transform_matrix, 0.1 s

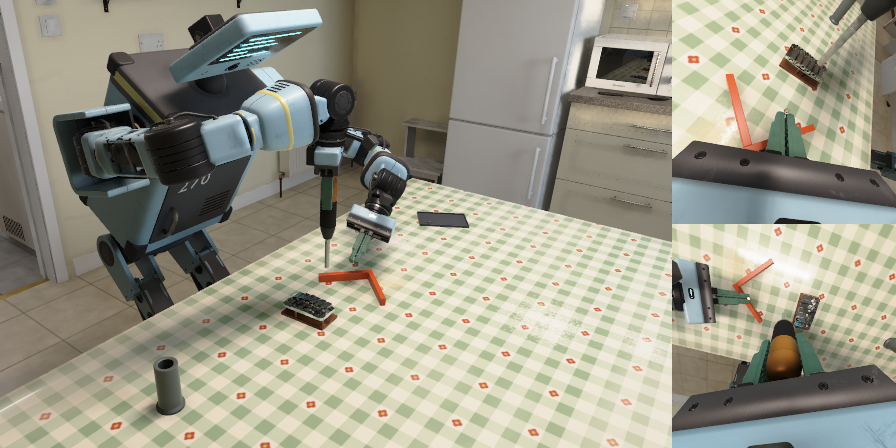R 492 -20 1008, 0 0 -100, 50 -87 0, 34. L 495 89 827, 7 -77 -64, -93 -28 23, 2. Base. Camera 1109 -866 1429, -52 74 -41, 81 59 3
right matrix: 0.866 0.500 -0.002 0.492 0.500 -0.866 -0.001 -0.020 -0.002 -0.001 -1.000 1.008; gripper: 0.034
left matrix: 0.359 -0.930 0.074 0.495 -0.575 -0.283 -0.767 0.089 0.735 0.233 -0.637 0.827; gripper: 0.002
base: 0.000 0.000 0.000

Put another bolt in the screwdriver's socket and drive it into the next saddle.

right matrix: 0.866 0.500 -0.002 0.492 0.500 -0.866 0.000 -0.020 -0.002 -0.001 -1.000 1.009; gripper: 0.000
left matrix: 0.206 -0.977 0.061 0.493 -0.593 -0.174 -0.786 0.066 0.778 0.126 -0.615 0.822; gripper: 0.000
